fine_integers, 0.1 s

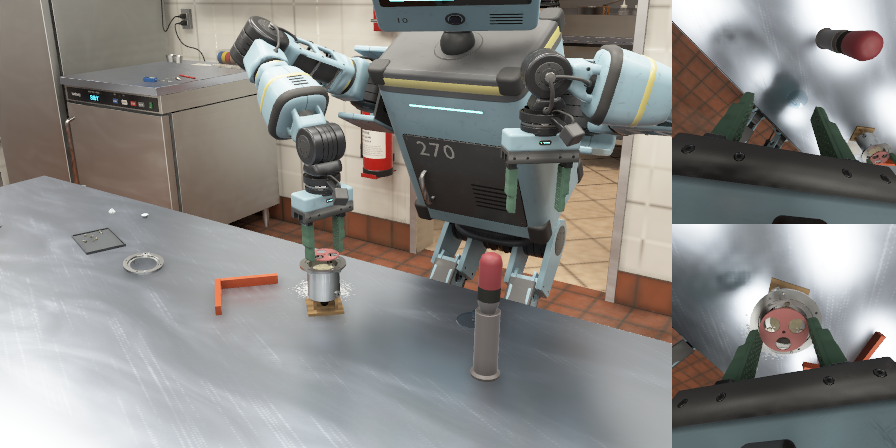R 482 -79 123, -1 -2 -100, 96 -26 0, 55. L 403 301 261, 1 -1 -100, 64 -77 1, 68. Base. Camera 1447 718 630, -74 -58 -34, -61 79 -3
48179,-7917,12317,24917,19015,-264,5505,40281,30084,26148,29459,10667,37,6816,0,0,0

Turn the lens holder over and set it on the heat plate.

48157,-8121,12001,24919,19013,-266,5150,40267,30061,26161,29458,10669,40,6816,0,-17,0
